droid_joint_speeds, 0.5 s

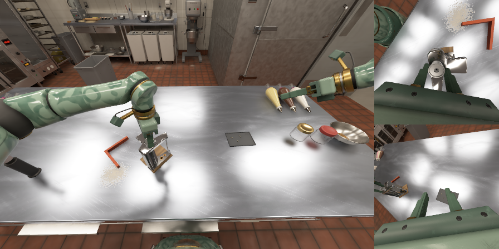R joints 92 75 -77 88 -80 69 -43, 569 -382 314, 49 57 -67, 57 -78 -25, 42. L joints 92 34 -87 104 -132 120 149, 448 147 191, -12 8 -99, 87 49 -6, 38. Torso joints 305. Base. Head 0 46. Camera 159 0 581, 69 0 -72, 0 -100 0

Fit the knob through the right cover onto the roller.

[0.00, 0.00, 0.00, 0.00, 0.00, 0.01, 0.00, 0.62, -0.19, 0.27, 0.24, 0.27, 0.04, -0.31, 0.13, 1.00, -0.002, 0.000, 0.000, 0.000, 0.00, 0.00]
